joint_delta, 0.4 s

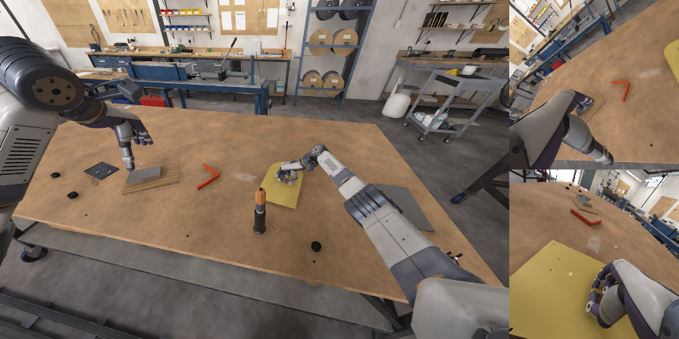R joints 63 23 -46 29 95 -70 -64, 703 -236 5, -9 21 -97, 58 81 12, 0, tips 18 37 105, 19 55 108, 7 44 63, -10 42 56, -22 41 51. L joints 74 42 -35 112 58 -113 45, 538 230 339, -1 0 -100, -100 0 1, 96, tips 15 12 123, 21 -106 124, 4 -106 125, -13 -107 122, -28 -104 102. Torso joints 625. Base. Head -8 40. Camera 133 -12 587, 76 -11 -64, -14 -99 0

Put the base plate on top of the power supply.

R497509500520498498514500t502516490i503483488m500500500r499501499l500500500 L501500500501500499501500 E500500
